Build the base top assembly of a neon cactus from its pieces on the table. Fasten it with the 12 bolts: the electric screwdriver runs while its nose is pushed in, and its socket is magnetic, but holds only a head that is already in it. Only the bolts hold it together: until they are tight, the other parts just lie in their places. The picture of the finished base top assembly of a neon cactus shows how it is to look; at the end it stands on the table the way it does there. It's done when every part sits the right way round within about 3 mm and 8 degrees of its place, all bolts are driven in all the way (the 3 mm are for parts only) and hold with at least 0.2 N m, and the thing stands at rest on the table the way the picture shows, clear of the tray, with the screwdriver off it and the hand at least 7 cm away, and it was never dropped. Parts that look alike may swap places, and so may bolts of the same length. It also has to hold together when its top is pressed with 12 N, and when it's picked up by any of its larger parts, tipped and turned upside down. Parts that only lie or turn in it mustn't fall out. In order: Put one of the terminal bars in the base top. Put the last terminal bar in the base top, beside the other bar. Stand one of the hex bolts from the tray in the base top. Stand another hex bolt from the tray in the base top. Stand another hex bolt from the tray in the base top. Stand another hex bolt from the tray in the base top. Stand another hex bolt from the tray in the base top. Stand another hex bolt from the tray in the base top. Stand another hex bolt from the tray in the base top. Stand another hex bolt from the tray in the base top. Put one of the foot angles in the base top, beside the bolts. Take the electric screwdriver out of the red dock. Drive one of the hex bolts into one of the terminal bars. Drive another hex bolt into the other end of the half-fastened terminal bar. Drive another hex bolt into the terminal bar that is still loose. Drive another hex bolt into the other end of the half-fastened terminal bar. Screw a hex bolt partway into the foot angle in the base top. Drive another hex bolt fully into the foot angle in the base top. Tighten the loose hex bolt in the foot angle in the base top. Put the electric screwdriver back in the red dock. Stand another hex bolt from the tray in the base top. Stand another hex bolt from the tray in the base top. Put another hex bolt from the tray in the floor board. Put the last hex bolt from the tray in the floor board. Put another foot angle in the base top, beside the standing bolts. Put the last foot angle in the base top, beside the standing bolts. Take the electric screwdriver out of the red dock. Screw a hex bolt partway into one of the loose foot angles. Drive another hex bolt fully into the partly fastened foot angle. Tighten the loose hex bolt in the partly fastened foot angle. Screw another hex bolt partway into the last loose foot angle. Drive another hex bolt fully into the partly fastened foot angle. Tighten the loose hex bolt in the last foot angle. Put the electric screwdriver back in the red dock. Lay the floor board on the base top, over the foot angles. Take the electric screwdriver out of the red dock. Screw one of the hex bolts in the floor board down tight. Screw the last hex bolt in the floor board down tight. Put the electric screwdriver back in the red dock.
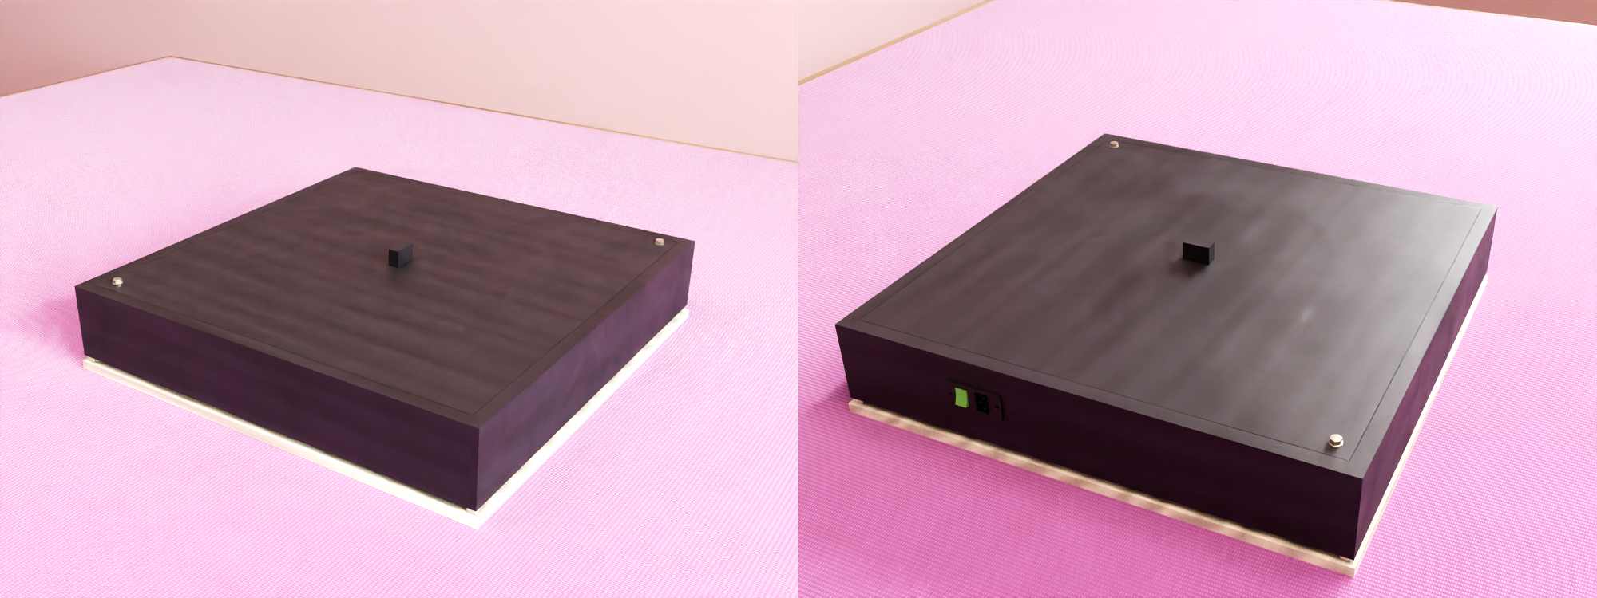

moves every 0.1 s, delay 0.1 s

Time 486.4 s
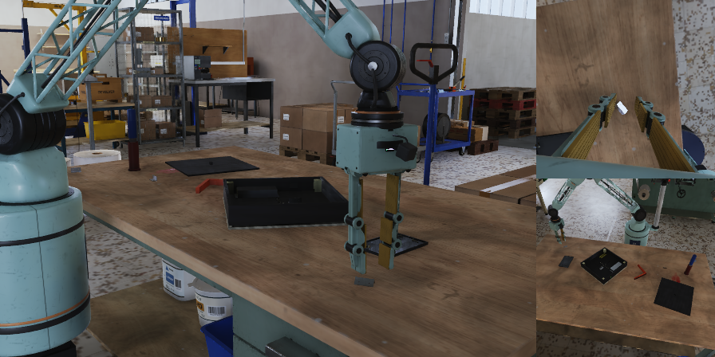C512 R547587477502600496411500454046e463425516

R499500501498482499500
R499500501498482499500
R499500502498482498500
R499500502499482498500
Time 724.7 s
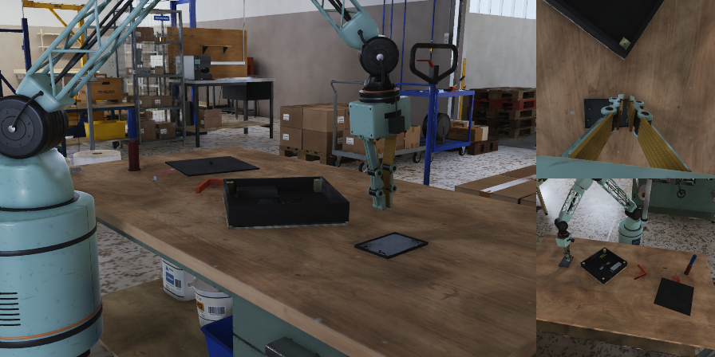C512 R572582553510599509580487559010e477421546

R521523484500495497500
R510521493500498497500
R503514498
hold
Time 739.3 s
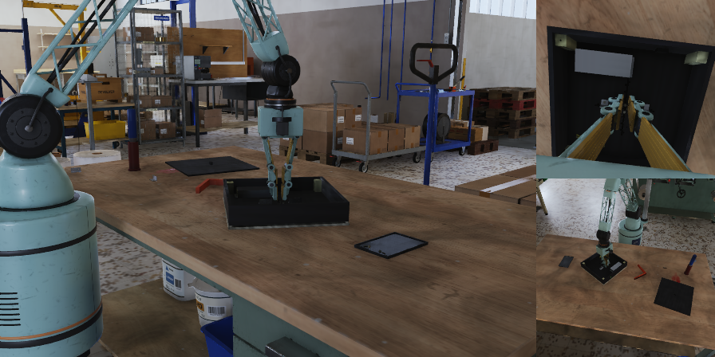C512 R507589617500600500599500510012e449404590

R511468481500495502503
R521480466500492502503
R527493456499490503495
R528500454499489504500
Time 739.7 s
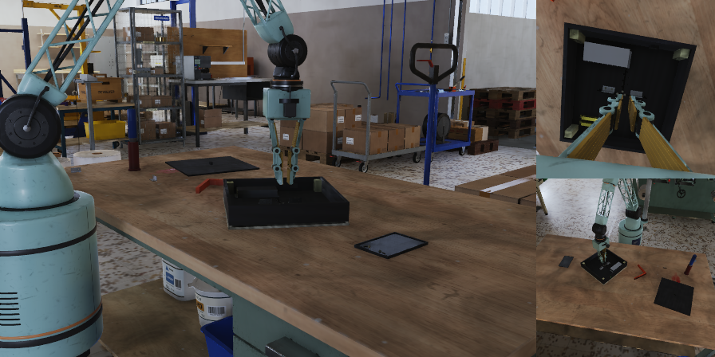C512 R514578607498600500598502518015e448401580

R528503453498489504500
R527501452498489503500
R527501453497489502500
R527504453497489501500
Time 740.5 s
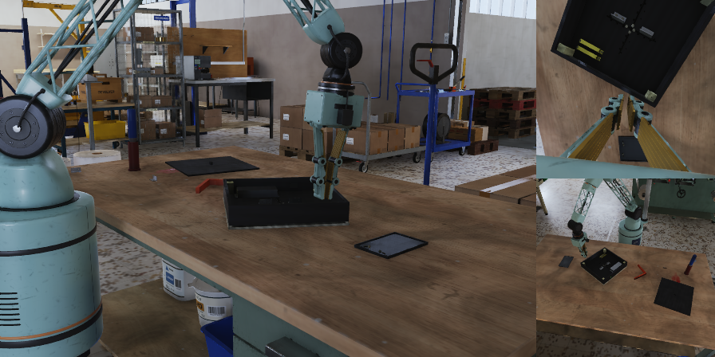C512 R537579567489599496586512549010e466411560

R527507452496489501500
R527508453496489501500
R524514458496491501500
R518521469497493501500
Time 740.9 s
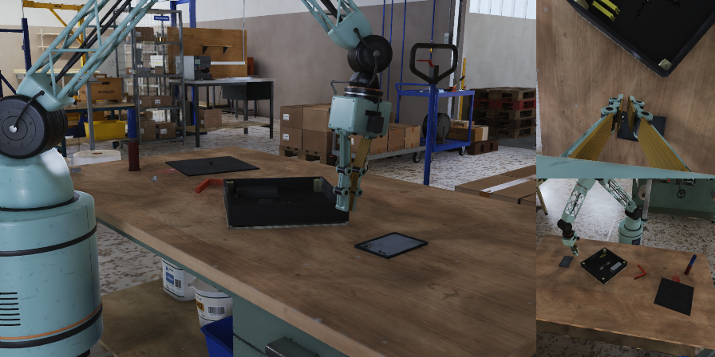C512 R548582546486599492577516562010e475419551

R511524482497495500500
R505521492
R501513498
hold
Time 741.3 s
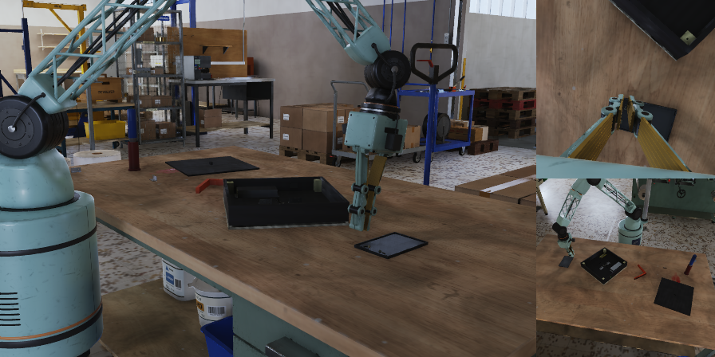C512 R552591540485598489573518566010e481425550

hold
hold
hold
hold
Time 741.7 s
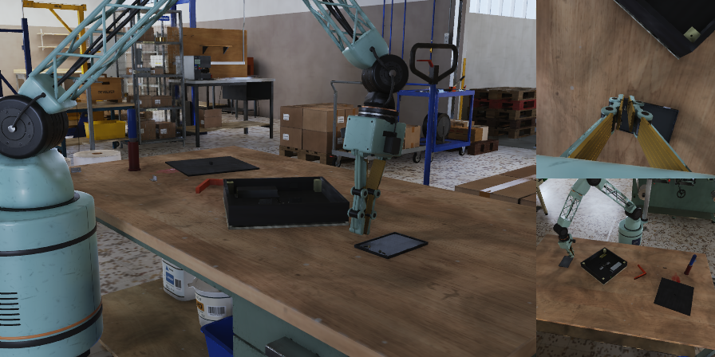C512 R552591540486598488573518566010e480424550

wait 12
R501501500
R505504495
R509508489
R509511487
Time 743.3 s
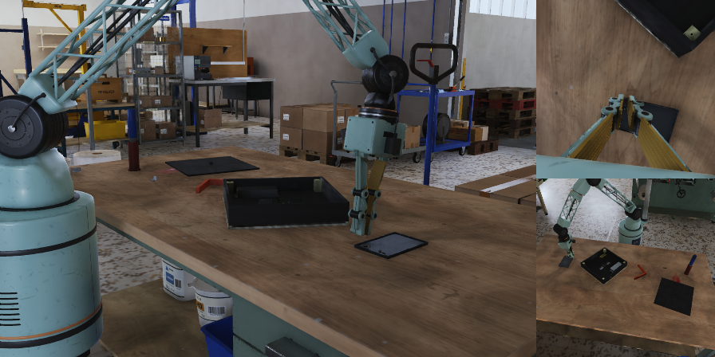C512 R553592538486598488573518566010e482426549

R507511490
R504510495
R502508499
R500506500
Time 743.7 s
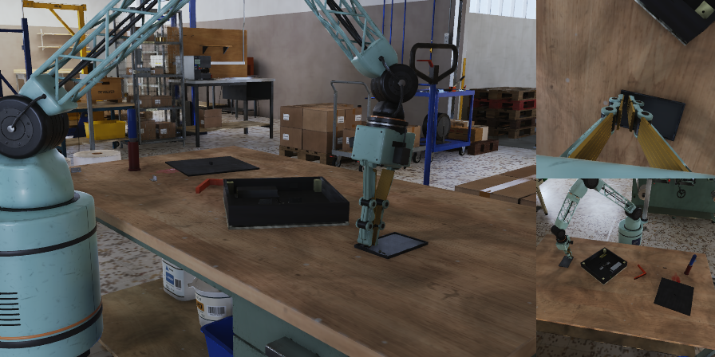C512 R556597535486598488573518566010e485430547

R500505499
hold
hold
hold
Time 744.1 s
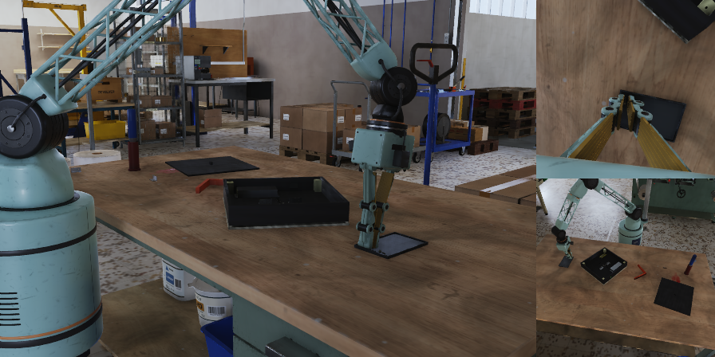C512 R556598535486598488573518566010e485430547

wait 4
R500504499
R500505499
hold
hold
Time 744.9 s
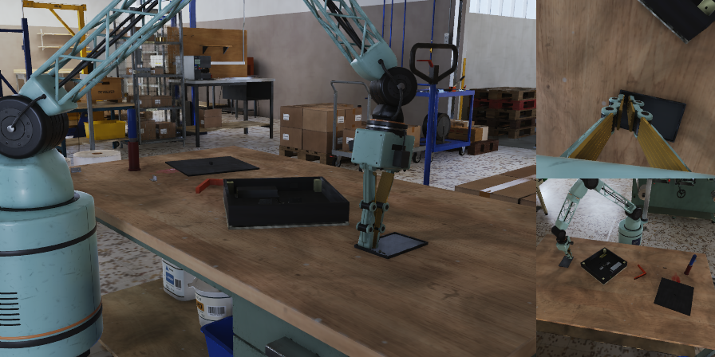C512 R556598535487598489573518566010e485430547

hold
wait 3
R499505499499501500490
hold
hold
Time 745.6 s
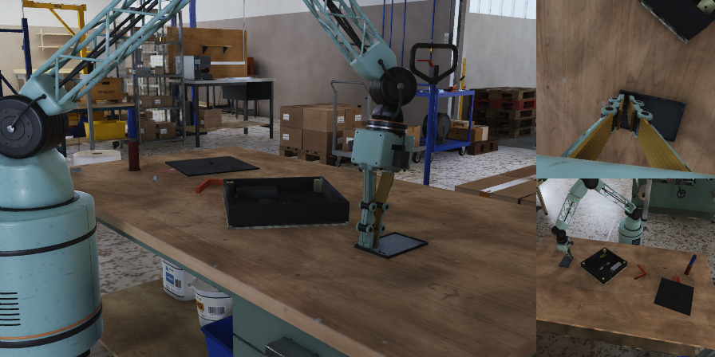C512 R556598535487598488574518565008e485430547

hold
hold
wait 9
R499501498
R499495498
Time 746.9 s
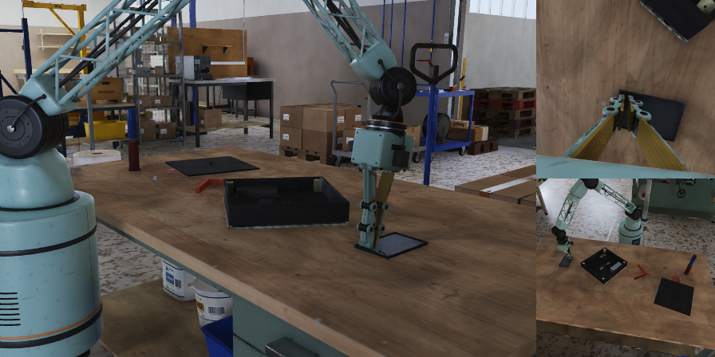C512 R556598535487598488574518565006e485430547

R498485501
R495473508501502500500
R488469517501506499500
R480477528501510499500
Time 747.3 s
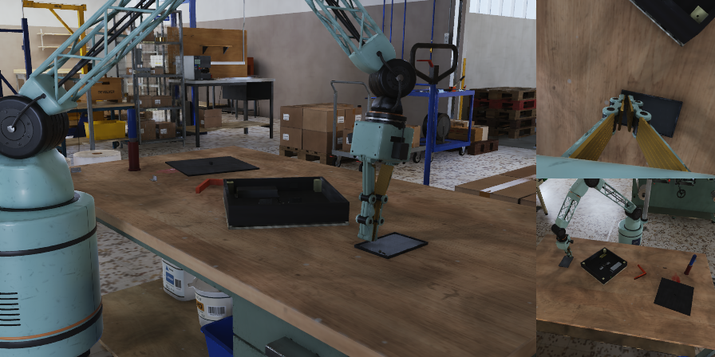C512 R555590537487599489576517563006e479423549

R474485537502513499500
R472489542502514499500
R470490542503515499500
R470491542503515499500
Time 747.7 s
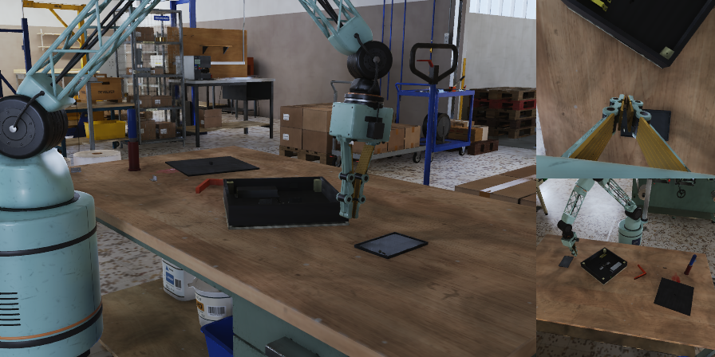C512 R543583553490599492587513548006e469413557

R471490541503514499500
R471491540503514499500
R471492540503515498500
R472493540503515498500
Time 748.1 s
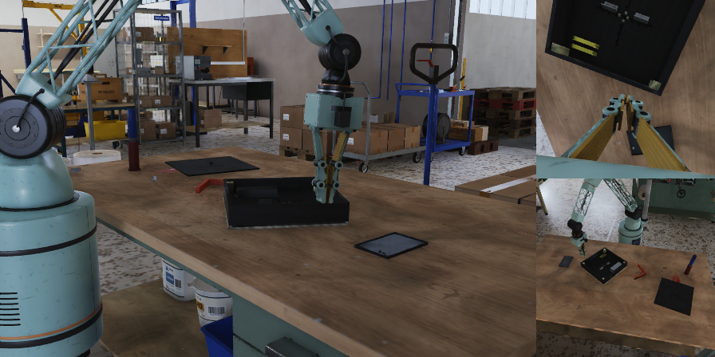C512 R531579570493600496596508528006e458405564

R472492540502515498500
R472491540502514499500
R471494540502514498500
R471505539502514498500
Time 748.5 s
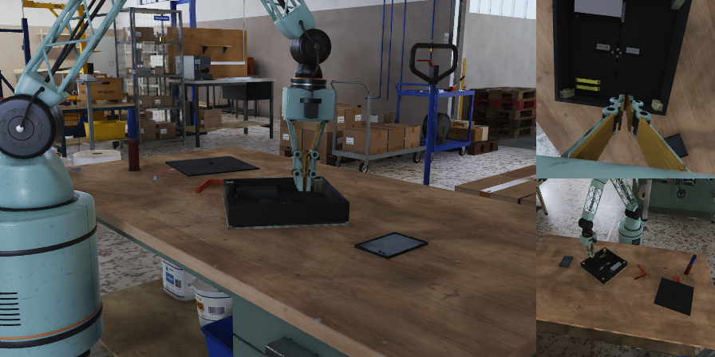C512 R519576588497600498600503506006e447399573

R475517534502512499500
R484527522501507500500
R491530510502503501500
R497524503
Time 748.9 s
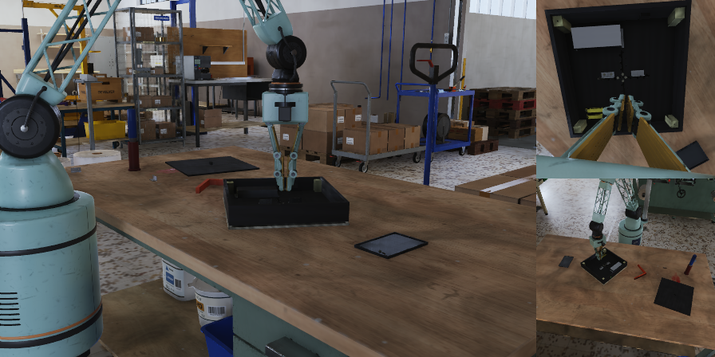C512 R510584600500600498600500492006e449402580

R499515500
hold
R500502499
hold
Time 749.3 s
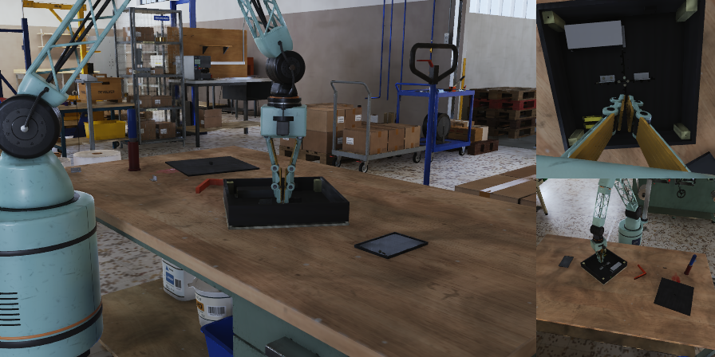C512 R509589600499600500600501491006e452404580

hold
hold
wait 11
R501504500
R501509500
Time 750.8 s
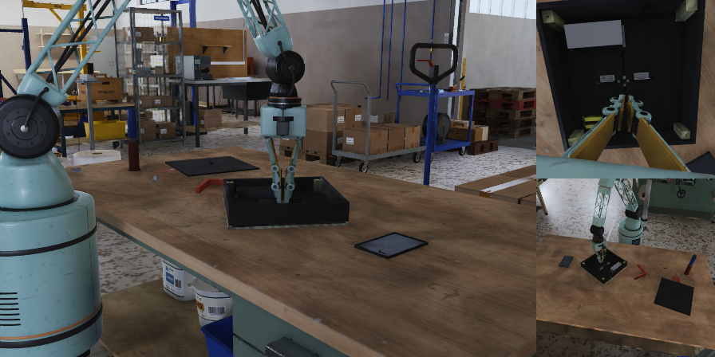C512 R509589600499600500600501492006e452404581

R501511500
R500509500
R500505500
hold
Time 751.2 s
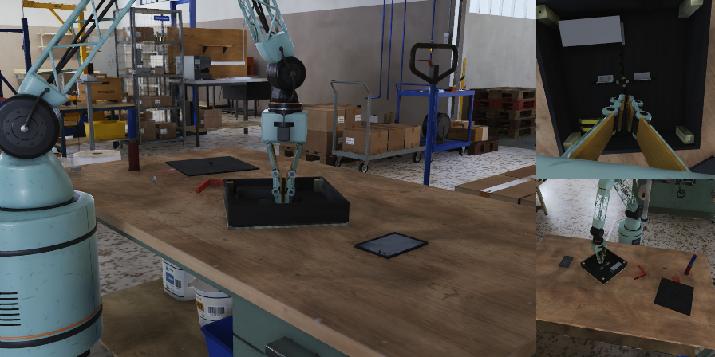C512 R509594600499600500600501491006e455406581

hold
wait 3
R500500500500500500514
R500500500500500500506
hold
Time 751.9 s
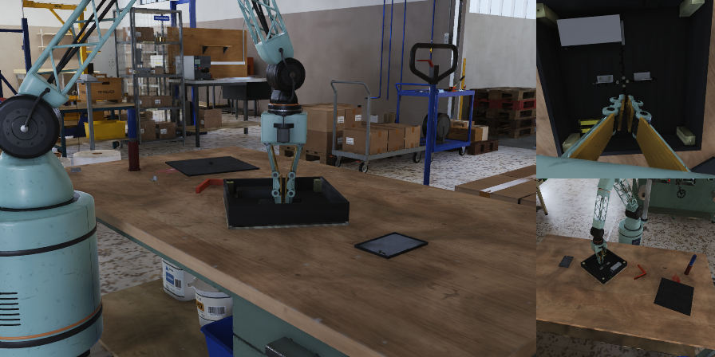C512 R510594600499600500600501492017e455406581

hold
hold
hold
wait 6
R500498502
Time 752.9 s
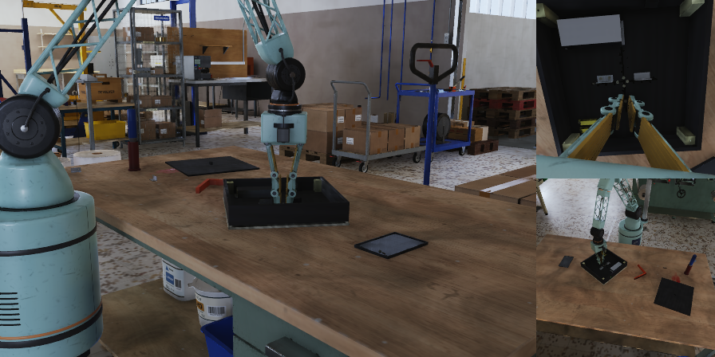C512 R510594600499600500600501492012e455406581

R501494506
R501494512
R501497516
R501500516
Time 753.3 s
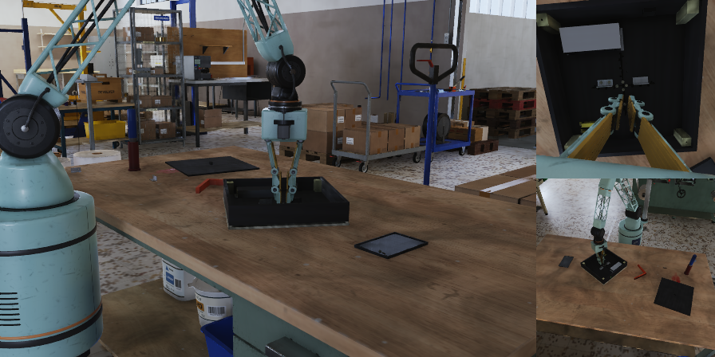C512 R510592604499600500600501492012e454406584

R501500512
R501501506
hold
R500500501
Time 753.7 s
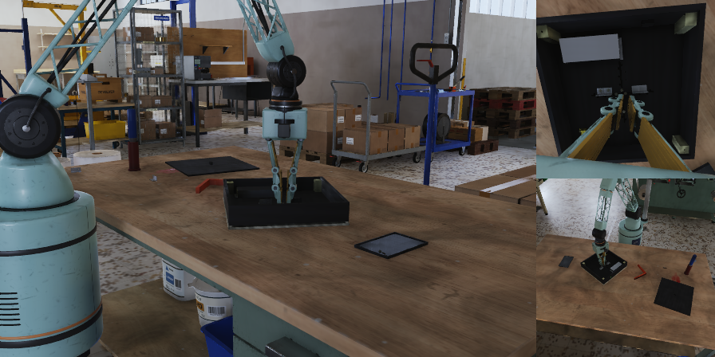C512 R510592608499600500600501492012e454406586

hold
hold
hold
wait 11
R500500497
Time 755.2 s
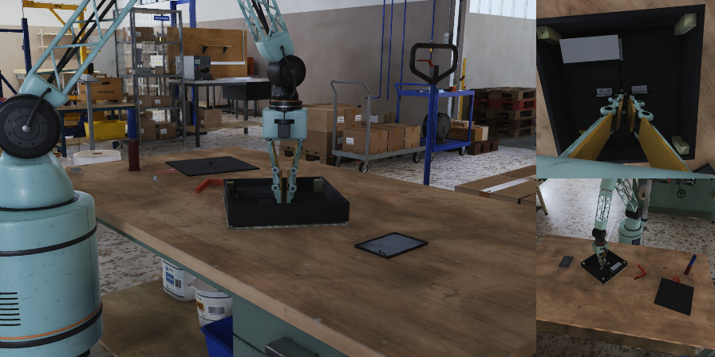C512 R510592608499600500600501492012e454406586

R499501490
R499502486
R499504488
R499505493
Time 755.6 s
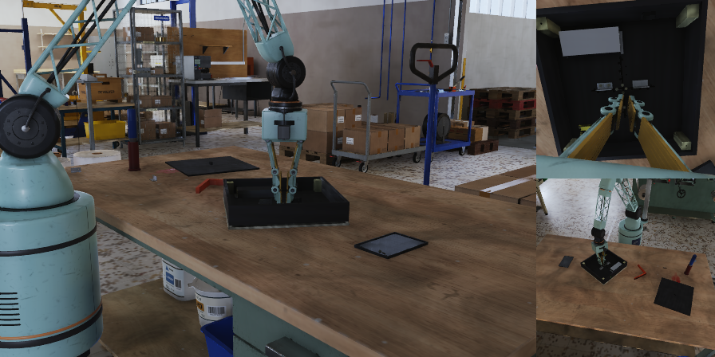C512 R510593603499600501600501491012e454406583

R500505497
R500504499
hold
hold
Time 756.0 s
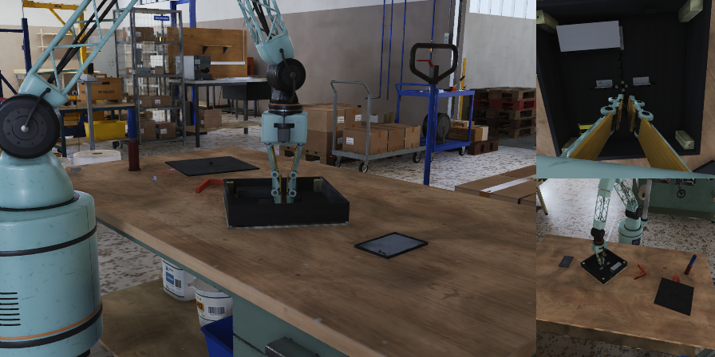C512 R510594603499600500600501491012e455407583

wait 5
R499500501
R499499501
R499500500
R500503500
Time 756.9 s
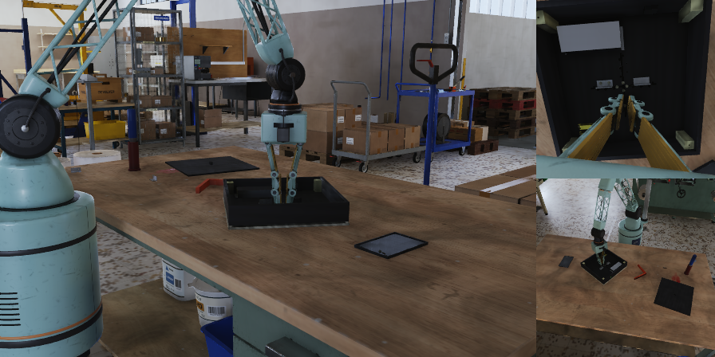C512 R510594603499600500600501491012e455407583

R500503500
hold
hold
hold
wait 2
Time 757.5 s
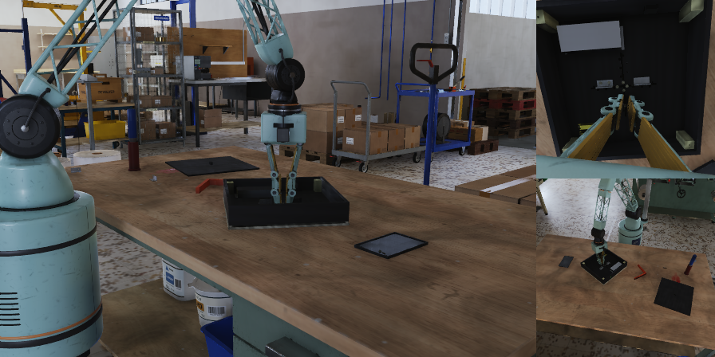C512 R510594603500600500600500491012e455407583

R500502500500500500496
hold
R500502500500500500495
hold
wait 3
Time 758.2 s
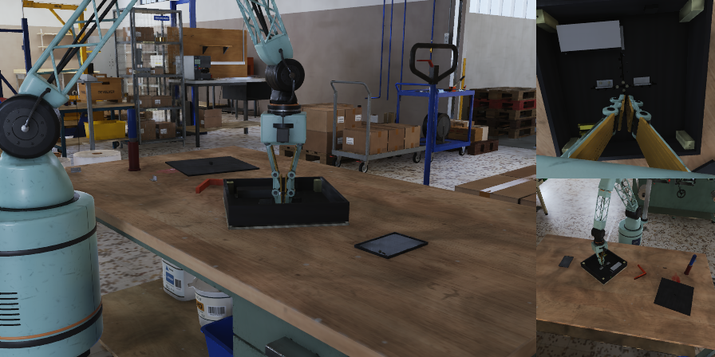C512 R510594603500600500600500492006e455407583

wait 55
R500501500
R500496500
R500490500
R500483500
R500479500
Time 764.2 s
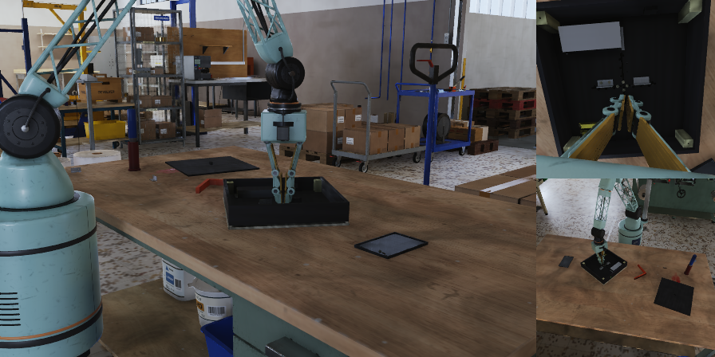C512 R510591602500600500600500492006e452404582

R499469500
R498461502
R492461511500494501500
R486470521499487501500
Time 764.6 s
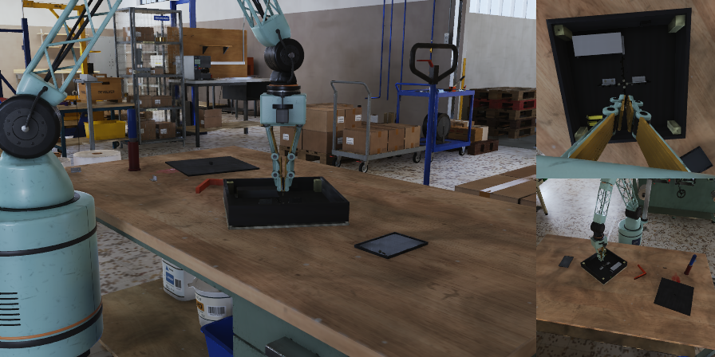C512 R509577603500600501600500492006e441397579

R480484529499483501500
R477495532500482501500
R478502532500482501500
R479504531501481501500
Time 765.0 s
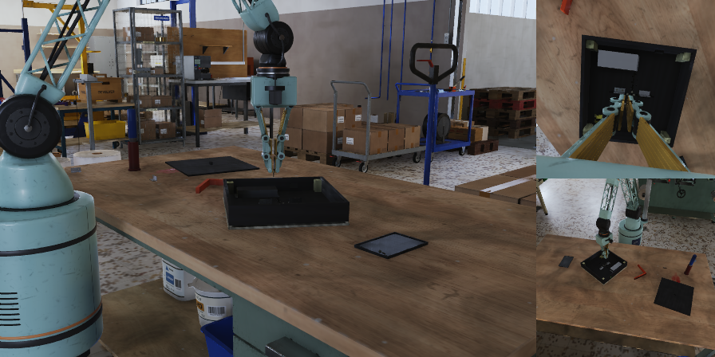C512 R500571615500600499599500517006e433394586

R479505531501481501500
R478506530501481501500
R477506530501482501500
R478506530502482501500
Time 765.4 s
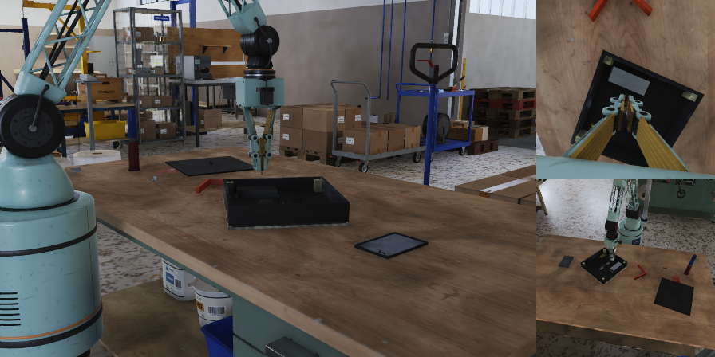C512 R491573629500600498590501544006e429394594

R478505532502481501500
R478504532501481501500
R477504531501482501500
R477504531502482501500
